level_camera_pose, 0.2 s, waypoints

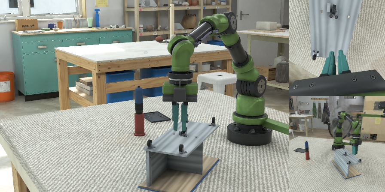R 94 352 1116, -1 100 -5, 99 1 -11, 12. Camera 540, 0 23 97, 100 2 0
R524588529499600495599501489012

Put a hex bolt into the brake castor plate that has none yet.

R524581539496600500597504476012
